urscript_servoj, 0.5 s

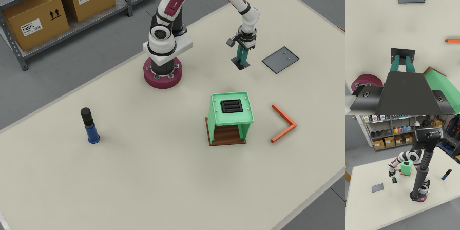R joints -47 18 121 -12 48 -48, 224 239 893, 0 0 -100, 99 -13 0, 17. Camera 899 -643 2135, -43 33 -84, 61 79 0
servoj([-0.8166, 0.3073, 2.1137, -0.2156, 0.8372, -0.8456])
rq_move(202)

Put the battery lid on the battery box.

servoj([-0.5771, 0.1689, 2.0246, -0.3220, 1.1181, -0.5147])
rq_move(255)
